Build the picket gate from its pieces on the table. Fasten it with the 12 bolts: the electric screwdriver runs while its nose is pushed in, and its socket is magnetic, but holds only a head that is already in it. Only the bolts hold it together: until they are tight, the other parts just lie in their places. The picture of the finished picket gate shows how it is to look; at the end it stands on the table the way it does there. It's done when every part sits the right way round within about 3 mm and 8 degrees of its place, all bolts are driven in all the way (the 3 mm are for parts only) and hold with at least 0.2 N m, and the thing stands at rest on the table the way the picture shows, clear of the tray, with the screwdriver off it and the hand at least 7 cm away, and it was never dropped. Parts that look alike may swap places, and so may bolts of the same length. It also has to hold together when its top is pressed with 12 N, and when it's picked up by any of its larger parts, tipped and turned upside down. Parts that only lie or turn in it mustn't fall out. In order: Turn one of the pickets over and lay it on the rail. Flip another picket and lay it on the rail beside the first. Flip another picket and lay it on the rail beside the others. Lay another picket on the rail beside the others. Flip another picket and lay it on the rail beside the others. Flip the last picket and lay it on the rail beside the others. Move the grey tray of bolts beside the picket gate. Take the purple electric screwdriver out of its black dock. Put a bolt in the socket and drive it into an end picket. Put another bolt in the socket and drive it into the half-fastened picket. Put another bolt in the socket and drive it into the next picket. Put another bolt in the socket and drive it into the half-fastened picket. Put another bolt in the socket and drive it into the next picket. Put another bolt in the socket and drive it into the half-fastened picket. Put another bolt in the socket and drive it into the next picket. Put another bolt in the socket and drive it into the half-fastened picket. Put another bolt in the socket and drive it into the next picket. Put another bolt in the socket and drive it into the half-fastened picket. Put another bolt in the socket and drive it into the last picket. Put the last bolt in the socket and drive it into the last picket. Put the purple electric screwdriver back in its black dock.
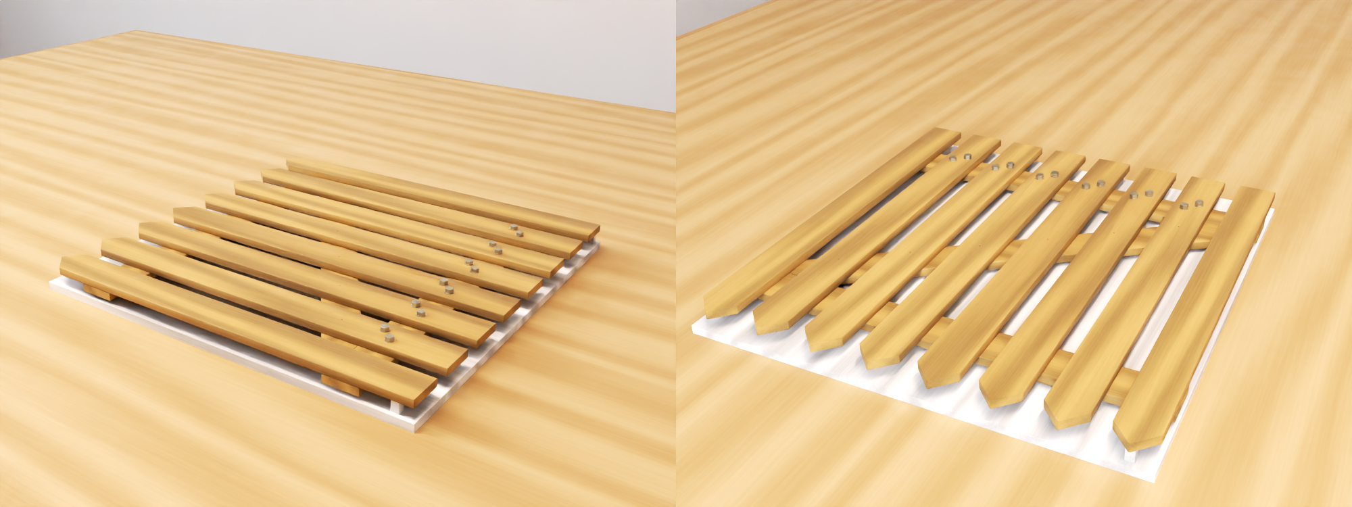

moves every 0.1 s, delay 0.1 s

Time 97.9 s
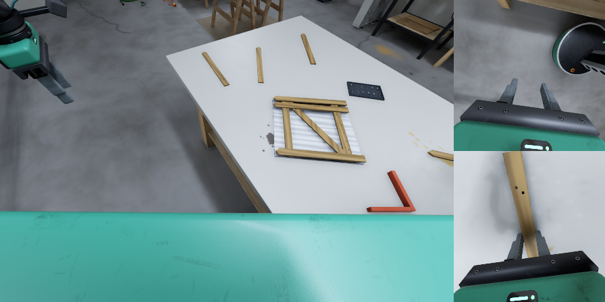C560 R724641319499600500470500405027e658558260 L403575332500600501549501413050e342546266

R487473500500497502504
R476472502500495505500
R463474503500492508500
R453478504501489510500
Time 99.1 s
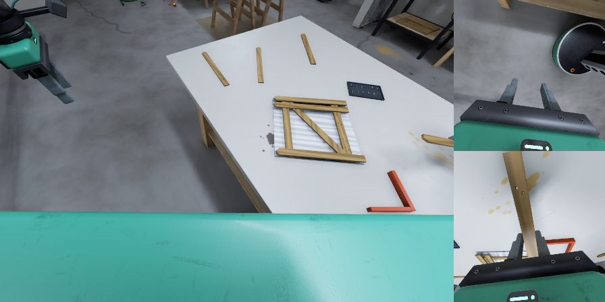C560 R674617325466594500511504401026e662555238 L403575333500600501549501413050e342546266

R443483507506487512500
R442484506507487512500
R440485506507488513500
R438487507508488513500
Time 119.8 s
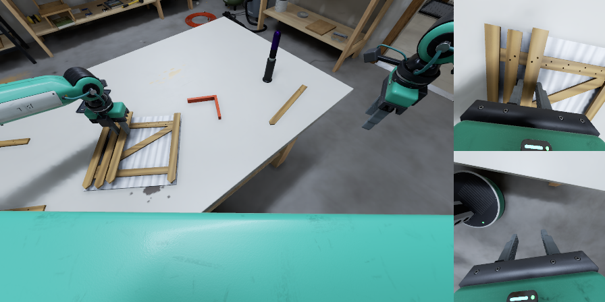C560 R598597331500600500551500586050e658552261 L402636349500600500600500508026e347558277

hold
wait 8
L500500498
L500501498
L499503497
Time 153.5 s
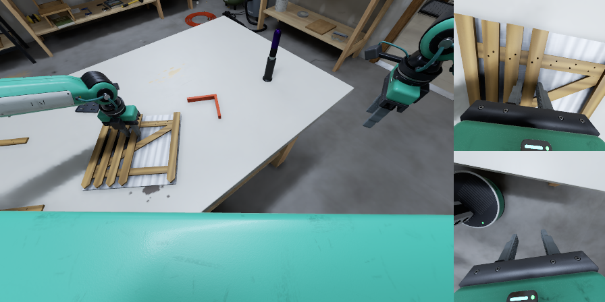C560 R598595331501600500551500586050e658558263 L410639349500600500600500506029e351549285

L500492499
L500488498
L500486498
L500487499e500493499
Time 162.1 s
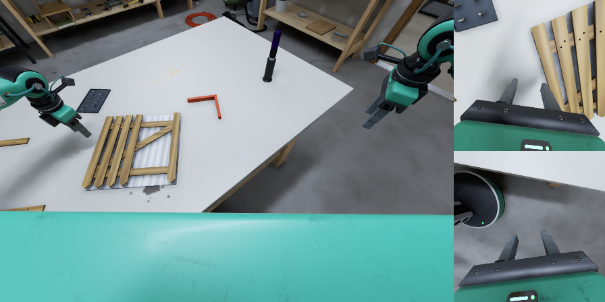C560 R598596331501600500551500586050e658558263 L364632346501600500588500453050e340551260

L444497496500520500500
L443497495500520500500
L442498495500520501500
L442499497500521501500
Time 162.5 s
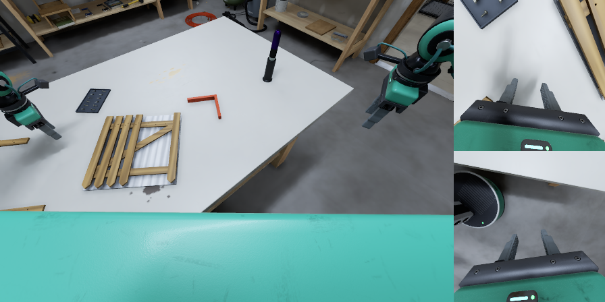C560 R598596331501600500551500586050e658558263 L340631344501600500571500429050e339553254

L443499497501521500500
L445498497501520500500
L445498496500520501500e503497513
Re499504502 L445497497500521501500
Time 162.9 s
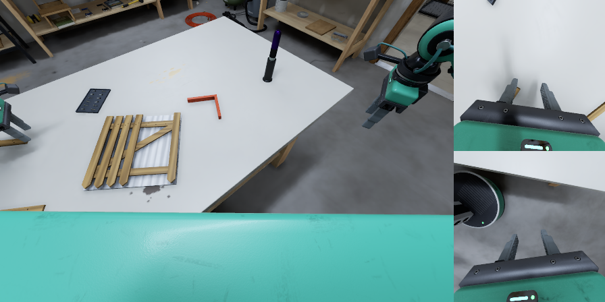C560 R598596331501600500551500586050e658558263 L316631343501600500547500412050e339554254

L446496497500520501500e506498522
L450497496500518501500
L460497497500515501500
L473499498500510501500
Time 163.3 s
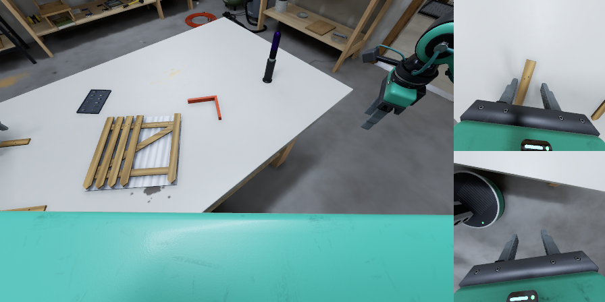C560 R598597331501600500551500586050e658560263 L294631341501600500522500402050e341554263

L485499500501506501500
L494499499
hold
L501498499
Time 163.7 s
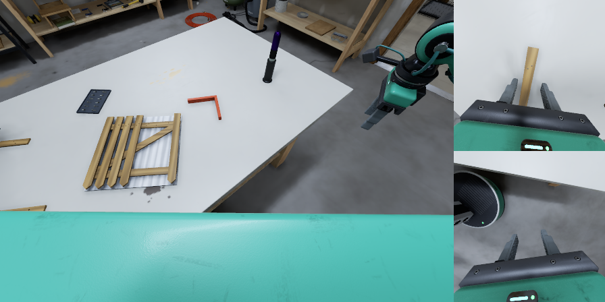C560 R598597331501600500551500586050e658560263 L288631341500600500514500401050e343556268

hold
hold
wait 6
L499498494500499500500
L497496488500497500500
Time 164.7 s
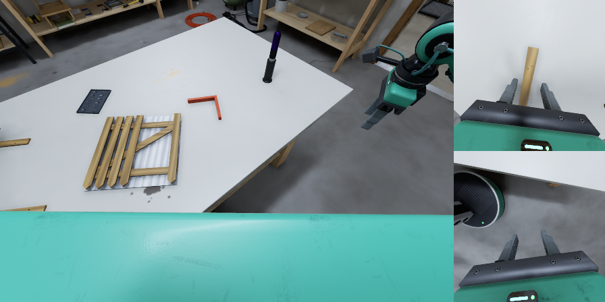C560 R598597331501600500551500586050e658560263 L288631341500600500514500401050e343556268

L493494476500493500500
L490493465500490500500
L487492453500488500500
L486491448500486500500
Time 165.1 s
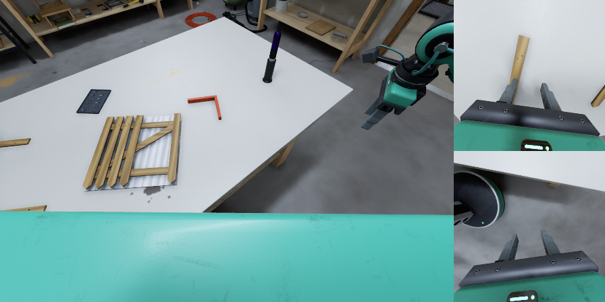C560 R598597331501600500551500586050e658559263 L285630330500600500525500403050e340555259

L486492449500486500500
L487493456500488500500
L490495467500491500500
L493496478500494500500
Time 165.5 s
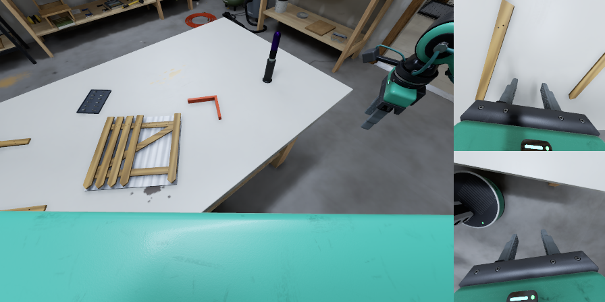C559 R598597331501600500551500586050e658560263 L279627312500600500541500409050e337556241

L497498489
hold
hold
hold
L501498499
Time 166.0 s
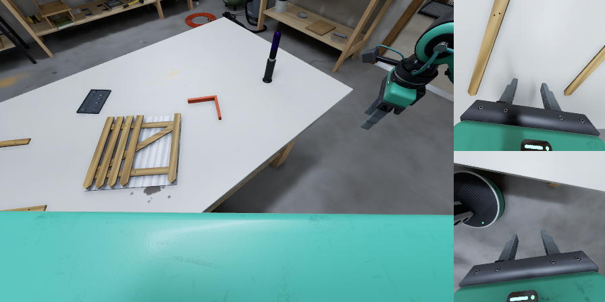C559 R598597331501600500551500586050e658560263 L277627306500600500546500411050e337556236

L501498499500499500500
B496503495
L501499499500500500500 B488510485
B477519471
B467528459
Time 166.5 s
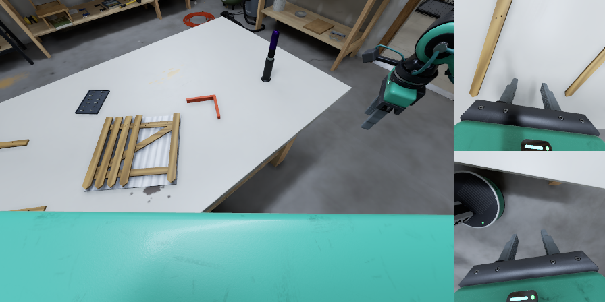C560 R597598331501600499551500586050e657559262 L277626306500600500547500412050e336556235

B459535449
B455539443
B453540441
B454539442
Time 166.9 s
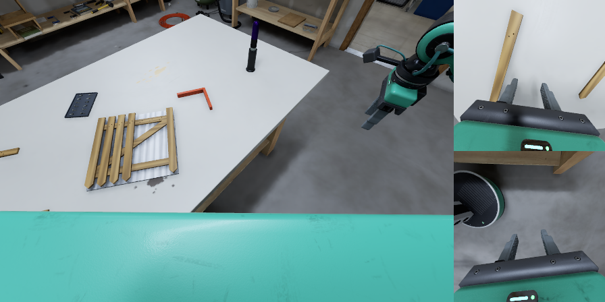C559 R598597331501600500551500586050e658560263 L277626306500600500546500411050e337556236

B458536447
B465530455
B474522467
B485512481
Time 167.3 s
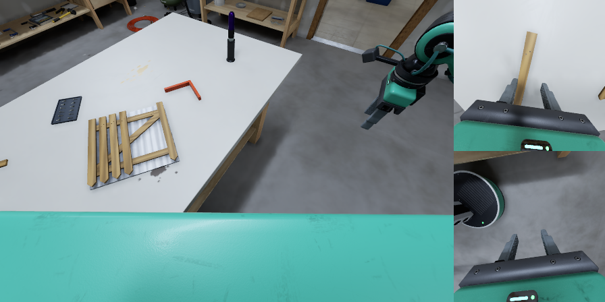C559 R598597332501600500551499586050e658560264 L278627307500600500546500411050e337556238

hold
hold
hold
hold
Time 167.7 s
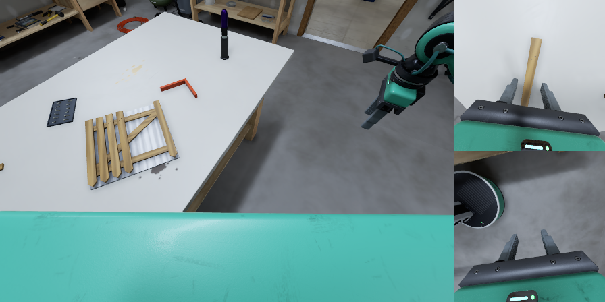C559 R598597332501600500551500586050e658560263 L278626307500600500546500411050e337556236

hold
hold
hold
hold
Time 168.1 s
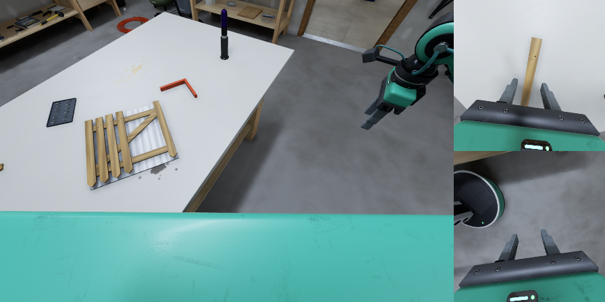C559 R598597331501600500551500586050e658560263 L277627306500600500546500411050e337556236

hold
hold
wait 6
L501500499
L500504498
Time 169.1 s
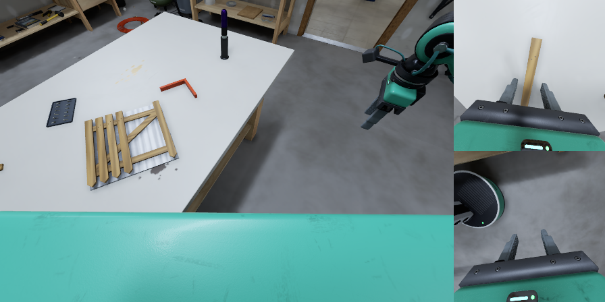C559 R598597331501600500551500586050e658560263 L277627306500600500546500411050e337556236

L499511498
L498520497
L498527496
L498530495
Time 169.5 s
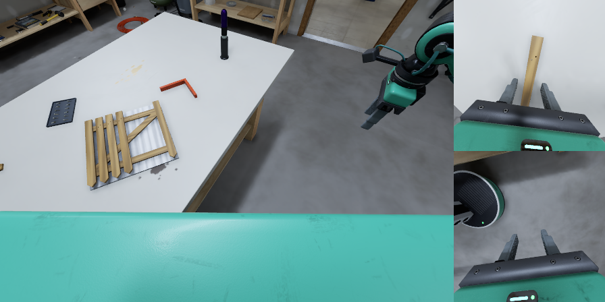C559 R598597331501600500551500586050e658560263 L277633306500600500546500411050e337556238

L499528496
L500520498
L501512499
L501505499
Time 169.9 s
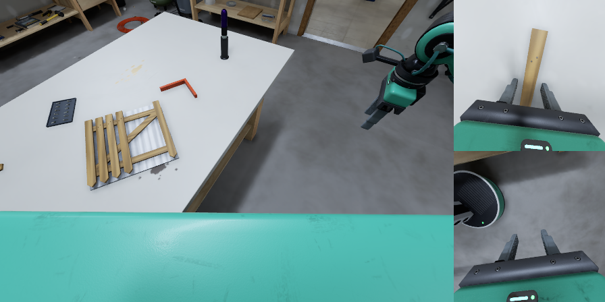C559 R598597331501600500551500586050e658560263 L276644305500600500546500411050e337557242

L500501499
L500501499500501500500
hold
hold
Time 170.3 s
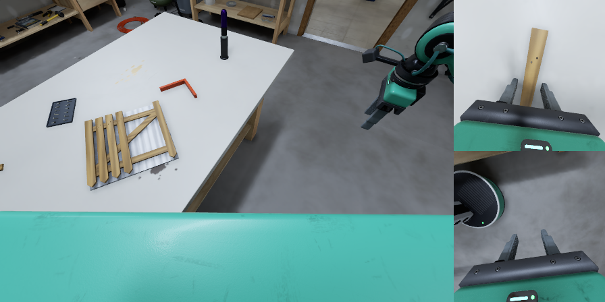C559 R597597331501600500551500586050e657560263 L276645305500600500546500411050e337557243

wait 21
L501500500
L501499500500500500482
hold
hold
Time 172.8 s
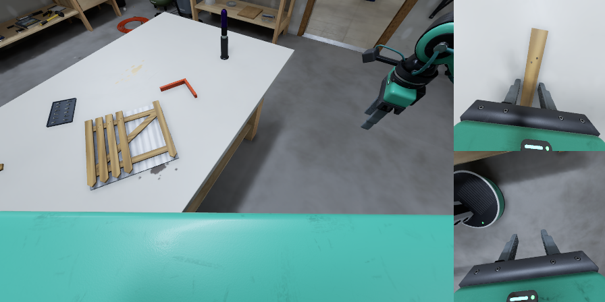C559 R598597331501600500551500586050e658560263 L276645305500600500546500411032e337557243

hold
L501498499500500500496
hold
hold
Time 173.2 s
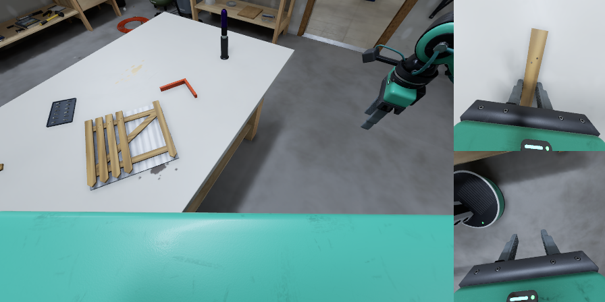C559 R598597331501600500551500586050e658560263 L276645305500600500546500411028e337557243

L500499499500500500496
hold
hold
L501498499
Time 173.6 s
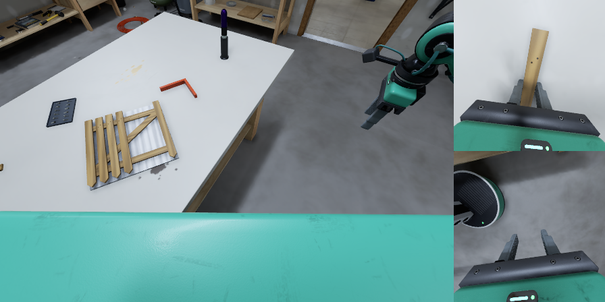C559 R598597331501600500551500586050e658560263 L276645305500600500546500411027e337557243

L501496499
L501492499
L501486500
L504481501500498500500
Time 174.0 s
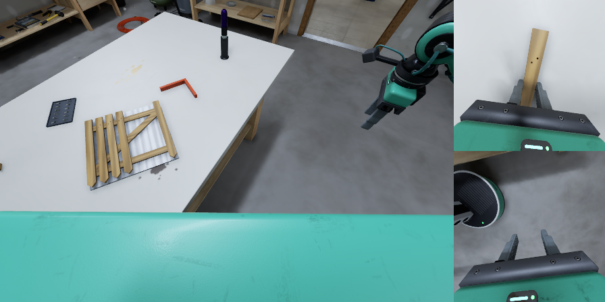C559 R598597331501600500551500586050e658560263 L276643305500600500546500411026e337557242

L510478503500497500500
L520479507500493500500
L531482512500490500500
L541488516500486500500
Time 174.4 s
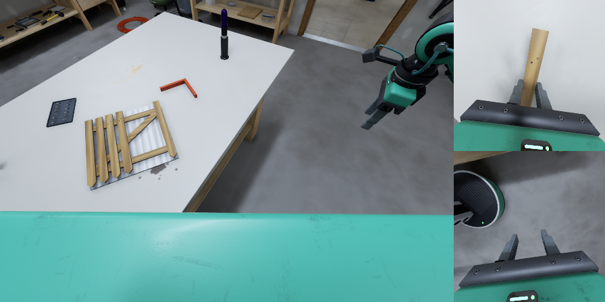C559 R598597331501600500551500586050e658560263 L282635307500600500552500415026e337556237

L548494518500484500500
L550498519500483500500
L551499521500483500500
L552498521500483500500
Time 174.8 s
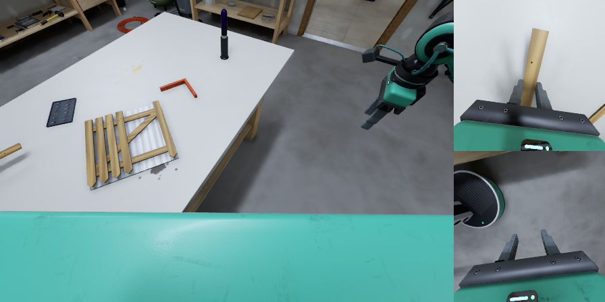C559 R598597331501600500551500586050e658560263 L301633315499600500570500429026e337556232

L552497521501483500500
L552498521501482499500
L552498521500482499500
L552498521500483500500
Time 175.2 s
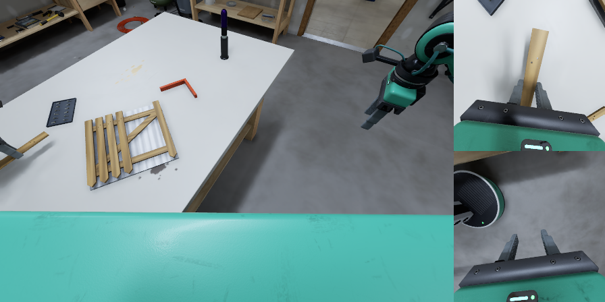C559 R598597331501600500551500586050e658560263 L323633325500600500586501449026e337556234

L552499521500483500500
L552499520500482499500
L550498519500482499500
L551497519500483500500e503497528
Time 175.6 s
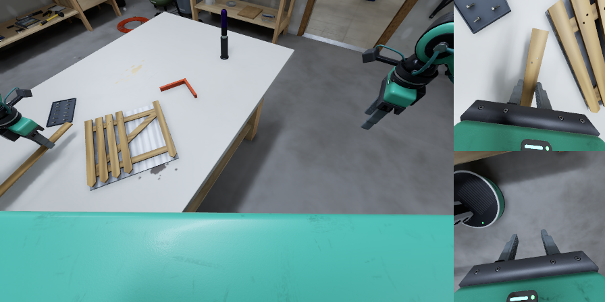C560 R598597331501600500551500586050e658560263 L344632334500600500596500472026e337556242

Re500500501 L552497520500483500500
L552498521500483500500e506495535
Re499504502 L552500522500483500500
L552498523501482500500e510492540
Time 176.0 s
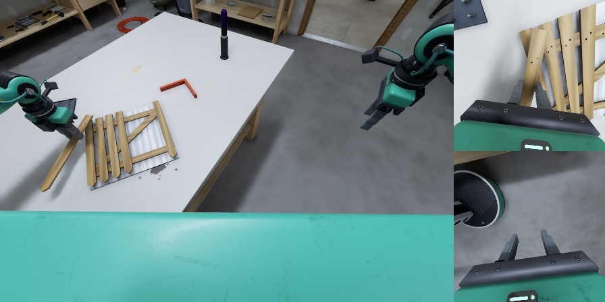C560 R597598331501600500551500586050e658559263 L363633341499600500600501494026e339556254

Re499506502 L551501520500482500500
L551497520501483499500e514495540
L550500518500483499500
L546499519500484500500
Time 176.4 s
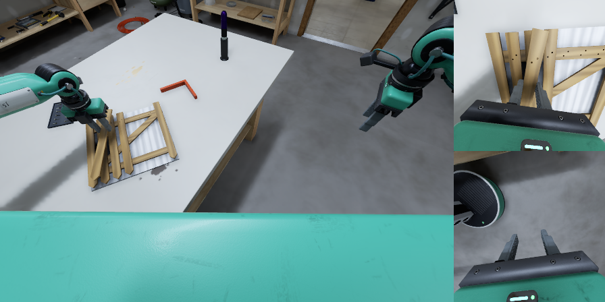C560 R597600331501600500551500586050e658562262 L387634352500600500597500522026e343557270

L540504516500486500500e518500535
Re500504503 L530507513500490500500
L518509508501493500500e511502519
Re500509503 L508510503
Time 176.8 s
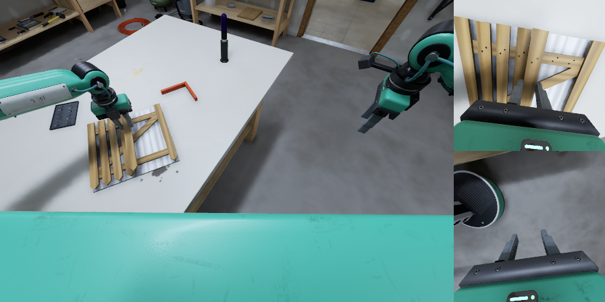C560 R597601331501600500551500586050e657561262 L402638358499600500592501540026e350557284

L503504502e503498506
L500505499
hold
hold
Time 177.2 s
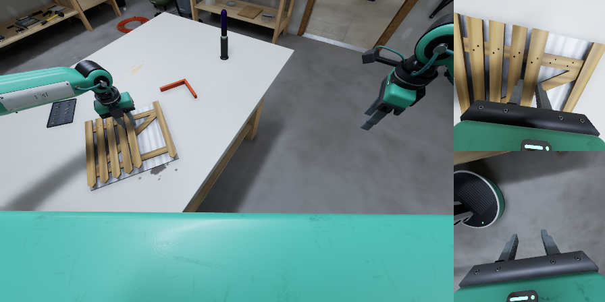C560 R597598331501600500551500586050e657561262 L403638359499600501591500541026e351556286

hold
L500499499
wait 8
L501500500
L501502500
L501504500
L501505500
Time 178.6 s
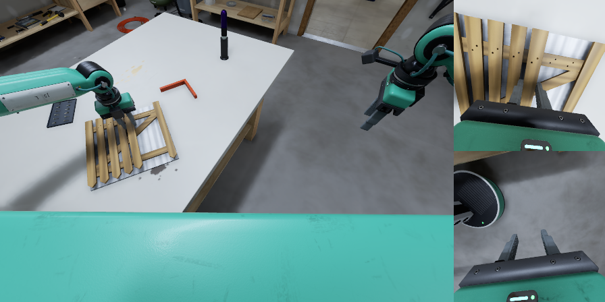C560 R597598331501600500551500586050e658561262 L404638359500600501591500541026e352556287

L501506500
L500505500
L499503499
L499502498
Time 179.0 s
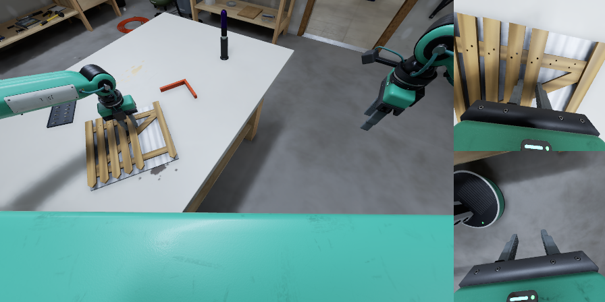C560 R597598331501600500551500586050e657561262 L404641360500600501591500541026e352557287

hold
L500500499
hold
hold
hold
hold
hold
hold
L500500499
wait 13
L499499500
hold
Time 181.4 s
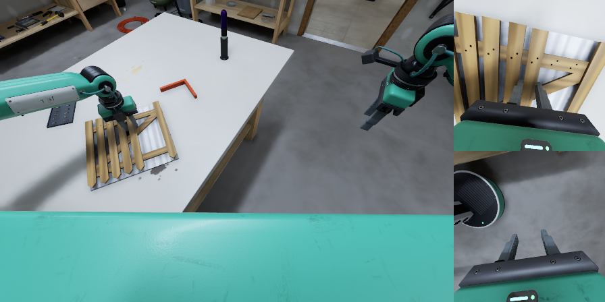C560 R597598331501600500551500586050e657561263 L404642359500600501591500541026e352557287

L500499500500500500505
L500499500500500500503
hold
hold
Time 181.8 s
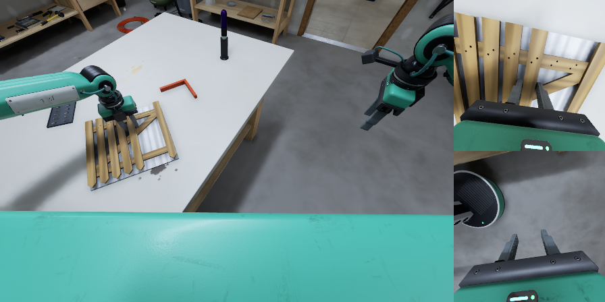C560 R597598331501600500551500586050e657561262 L404642360500600501591500541029e352557288

hold
L500498499
hold
L500495499
L500492499
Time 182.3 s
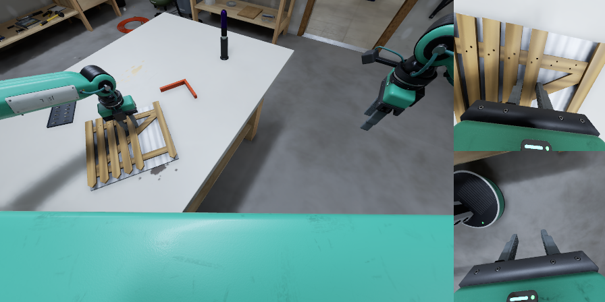C560 R597598331501600500551500586050e657561262 L404642360500600501591500541029e352557288

L500489499
L500486499
L500487500
L500489499
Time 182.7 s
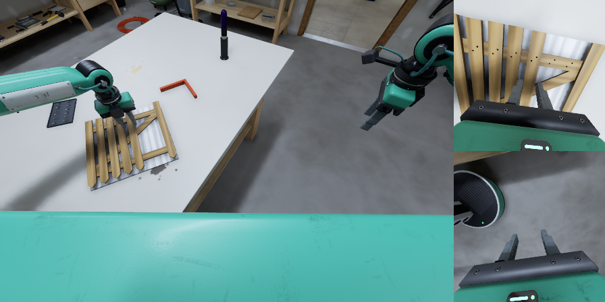C560 R597598331501600500551500586050e658561262 L404637360500600501591500541029e352556287

L500494499
hold
hold
hold
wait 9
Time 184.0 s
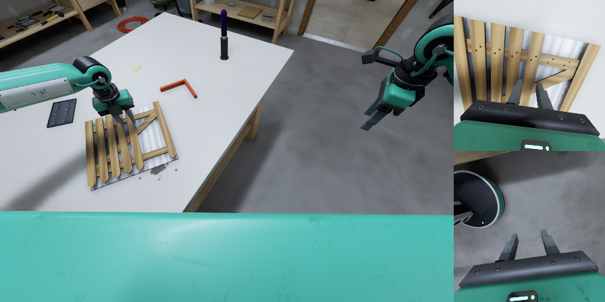C560 R597598331501600500551500586050e657561262 L404635360500600501591500541029e351555286

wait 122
L500499499500500500521
L500498498500502500500
L500498496500506500500
L501497492500514500500
L502496487500523500500
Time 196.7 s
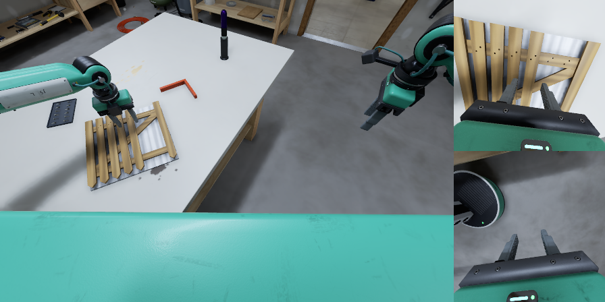C560 R597598331501600500551500586050e657561262 L404635359500600500593500538050e351555286

L502494483500530500500
L502494481500534500500e494496490
L502494480500536500500
L502494480500536500500
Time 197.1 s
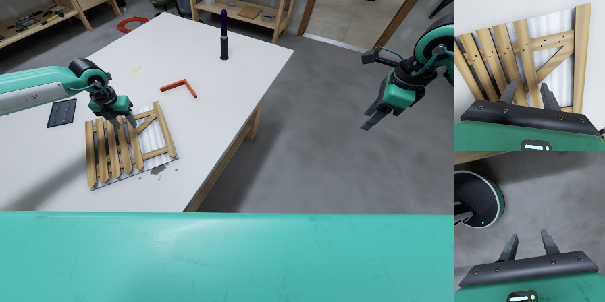C560 R597598331501600500551500586050e658561262 L405633353499600501600501498050e349555282

L502494480500536500500
L502494481500536500500
L502494481499536500500
L502494481499536500500
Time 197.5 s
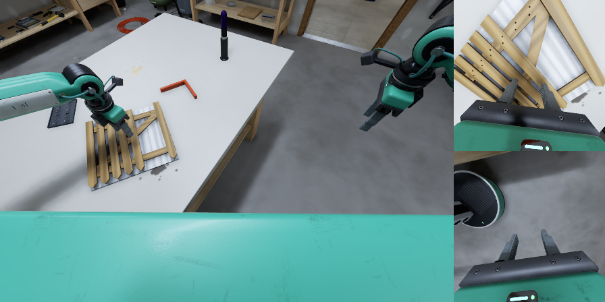C560 R597599331501600500551500586050e658561262 L405631345499600501585501448050e346555276

L502494480500537500500
L502494479500537499500e495497488
L503495480500535500500
L502495483500531500500
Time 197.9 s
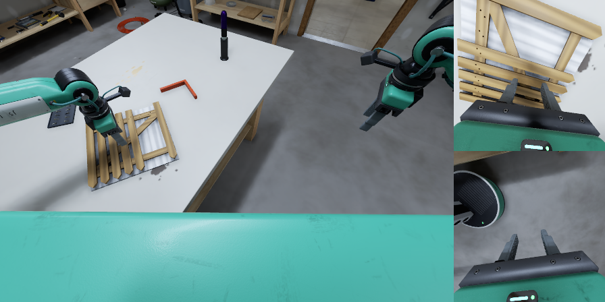C560 R597599331501600500551500586050e658561262 L406630337500600501547501412050e344555271

L502496487499524500500
L501497491499516500500
L500498495500509500500
L499499497500504500500
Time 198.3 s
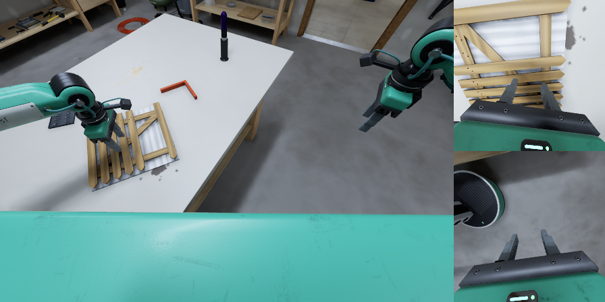C560 R597600331501600500551500586050e658561262 L407629332500600500512500401050e342555268

hold
hold
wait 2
B500500502
B499498510
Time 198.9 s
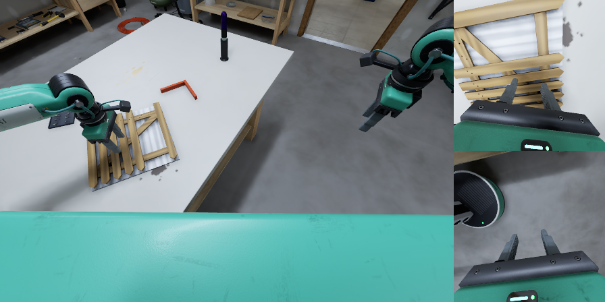C560 R597600331501600500551500586050e658561262 L407629331500600500509500400050e342555267

B498496520
B497494532
B496493542
B495491552
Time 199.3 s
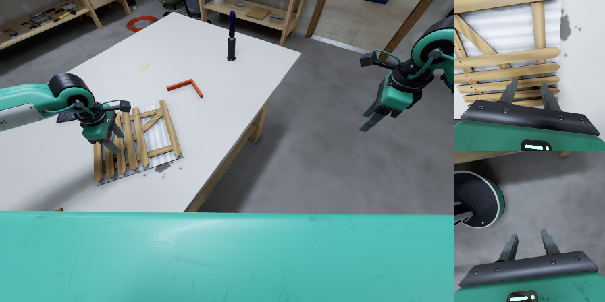C560 R597600331501600500551500586050e658561262 L407629331500600500509500400050e342555267

B494490559
B493489567
B493487573
B493486578
